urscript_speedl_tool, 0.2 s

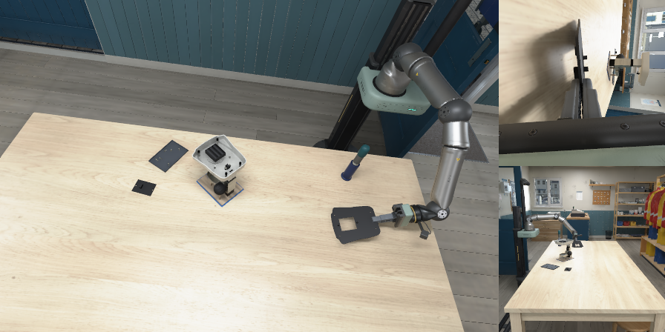R 583 975 454, -94 33 -6, -33 -94 -2, 3. Base. Camera 1788, 8 82 57, 100 -9 0

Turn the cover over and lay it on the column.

speedl(in_tool([0.000, 0.006, -0.003, 0.00, 0.00, 0.00]), a=5)
rq_move(255)
set_base([0.000, 0.000, 0.00])
